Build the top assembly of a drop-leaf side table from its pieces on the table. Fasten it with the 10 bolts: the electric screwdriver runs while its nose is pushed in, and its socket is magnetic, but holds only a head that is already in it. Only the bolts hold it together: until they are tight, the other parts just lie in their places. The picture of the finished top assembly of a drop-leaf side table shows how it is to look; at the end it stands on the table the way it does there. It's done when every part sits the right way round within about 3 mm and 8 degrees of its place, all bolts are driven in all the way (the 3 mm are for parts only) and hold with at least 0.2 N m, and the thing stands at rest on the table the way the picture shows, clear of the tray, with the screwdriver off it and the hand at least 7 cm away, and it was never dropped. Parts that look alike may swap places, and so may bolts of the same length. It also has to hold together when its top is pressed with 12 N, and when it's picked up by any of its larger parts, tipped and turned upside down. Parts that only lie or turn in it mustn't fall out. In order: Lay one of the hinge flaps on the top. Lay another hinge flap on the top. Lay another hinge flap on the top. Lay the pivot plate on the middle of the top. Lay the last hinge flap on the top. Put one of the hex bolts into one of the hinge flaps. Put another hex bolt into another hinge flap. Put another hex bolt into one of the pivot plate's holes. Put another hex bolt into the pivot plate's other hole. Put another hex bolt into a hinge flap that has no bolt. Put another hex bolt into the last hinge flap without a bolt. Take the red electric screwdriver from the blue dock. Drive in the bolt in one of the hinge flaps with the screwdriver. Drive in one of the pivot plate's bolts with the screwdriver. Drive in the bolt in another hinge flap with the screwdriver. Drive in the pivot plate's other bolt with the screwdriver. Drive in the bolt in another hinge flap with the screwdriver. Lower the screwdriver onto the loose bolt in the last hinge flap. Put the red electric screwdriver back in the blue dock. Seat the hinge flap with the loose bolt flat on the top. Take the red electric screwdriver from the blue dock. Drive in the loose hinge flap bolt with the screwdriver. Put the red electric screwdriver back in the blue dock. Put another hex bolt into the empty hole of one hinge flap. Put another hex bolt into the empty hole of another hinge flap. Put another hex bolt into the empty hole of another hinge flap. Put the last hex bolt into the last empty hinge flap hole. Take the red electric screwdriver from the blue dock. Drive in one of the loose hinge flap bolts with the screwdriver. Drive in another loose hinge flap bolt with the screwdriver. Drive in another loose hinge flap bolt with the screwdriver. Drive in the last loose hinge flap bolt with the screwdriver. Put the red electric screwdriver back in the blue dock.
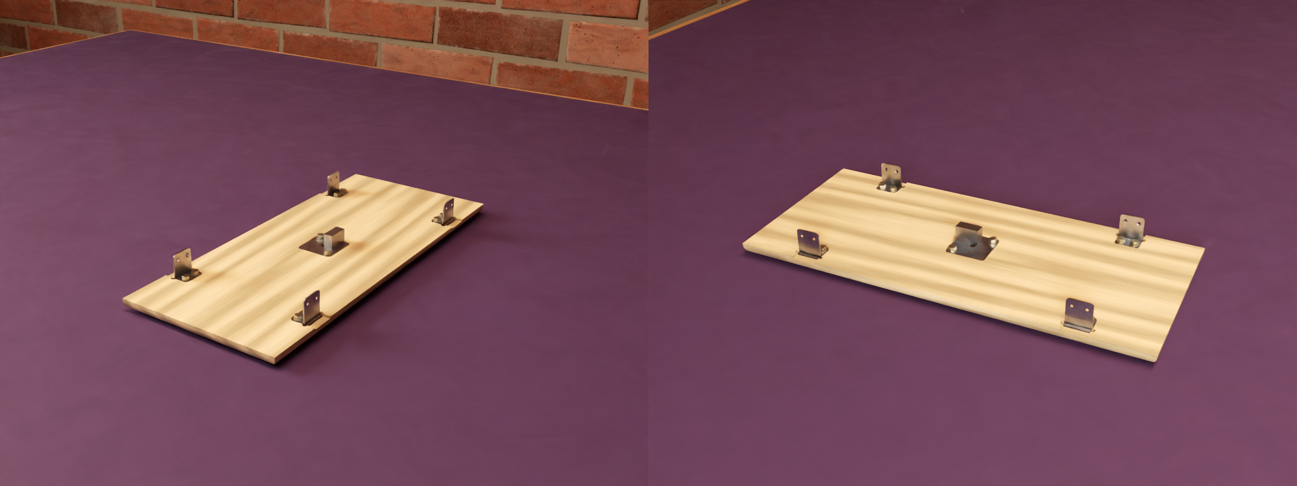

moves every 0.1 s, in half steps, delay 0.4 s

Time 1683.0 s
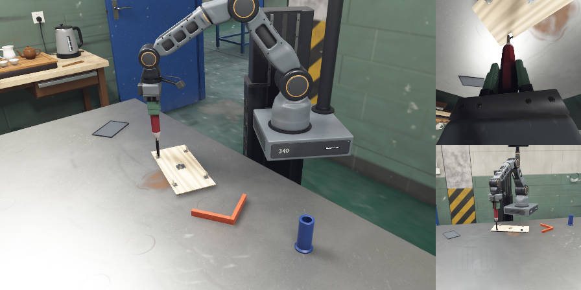C526 R442623566499600500504501400029e518535572

R500496500
R500496497
R503496497
R504498498
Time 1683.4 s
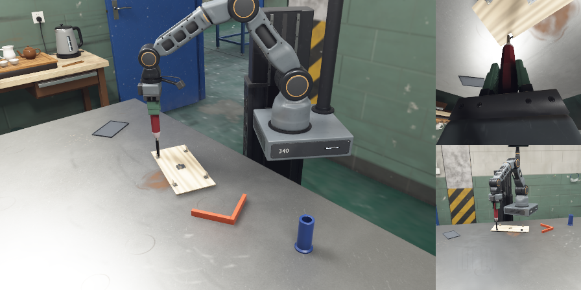C526 R442623566499600500504501400029e518535572

R503500503
R500500503
R497500503
hold
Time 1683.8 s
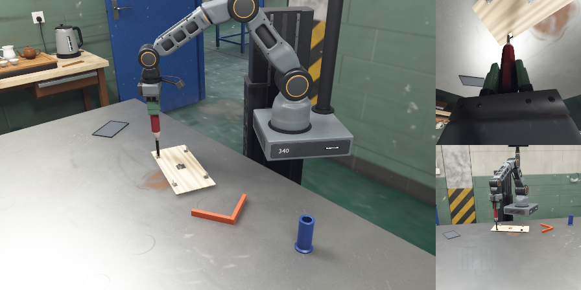C526 R442623566499600501504501400029e519535571

R501498498
hold
R501496496
R501496496500500497500
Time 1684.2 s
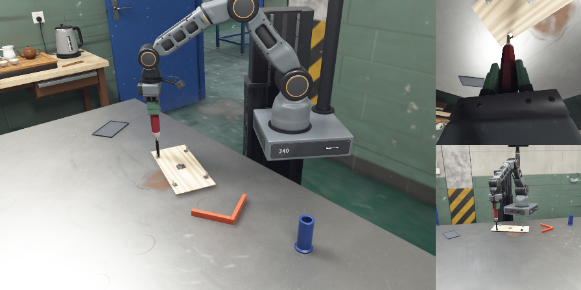C526 R442623567499600500504500400029e518535572

R503498497
R504498498
R504498501
hold
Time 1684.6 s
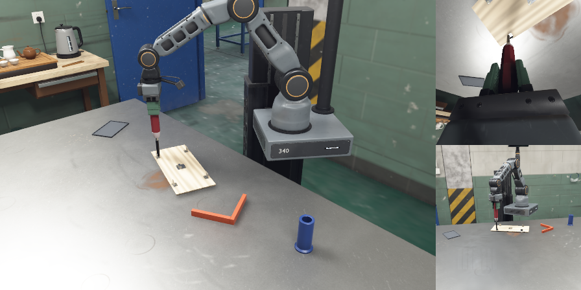C526 R442623566499600501504501400029e518535571

R500498500
hold
hold
hold
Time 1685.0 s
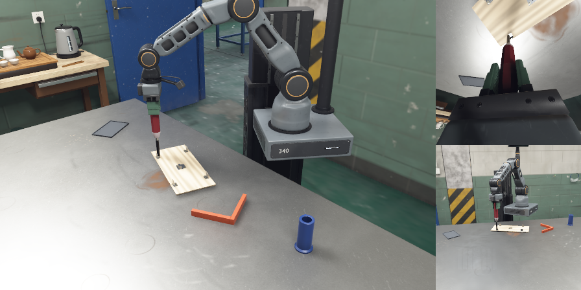C526 R442623566499600501504501400029e518535571

hold
R500500500
R500502500
hold
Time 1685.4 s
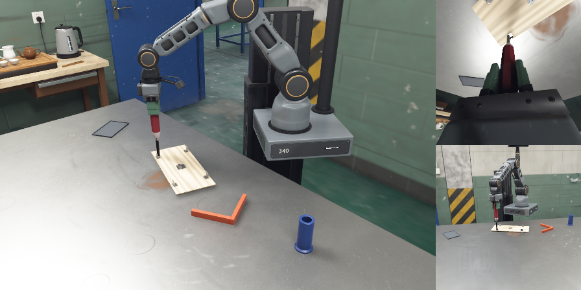C526 R442623566499600501504501400029e518535571

hold
hold
hold
hold
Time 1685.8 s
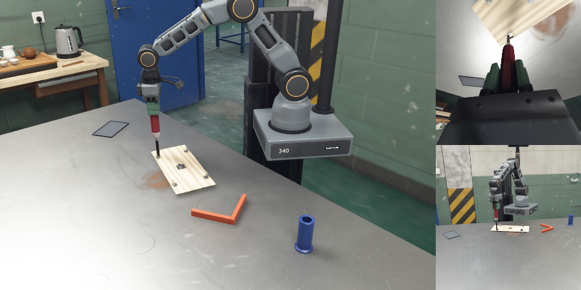C526 R442623566499600501504501400029e518536571

hold
hold
hold
hold
hold
